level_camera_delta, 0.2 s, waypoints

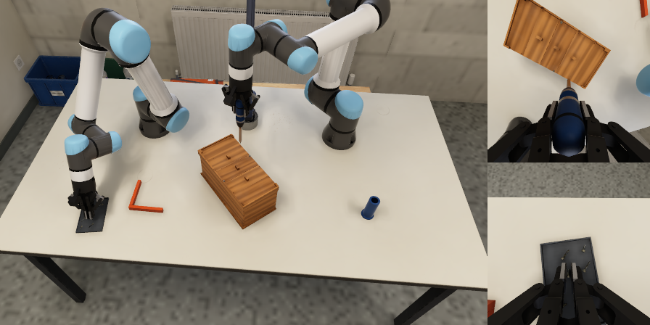R -567 1152 683, -3 90 -43, -100 0 7, 7. L -7 851 919, -1 100 -1, -89 0 45, 34. Camera 1197, 0 78 63, 100 0 0

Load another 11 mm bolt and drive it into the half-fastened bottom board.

R500502501500500500501 L501504502500500500490
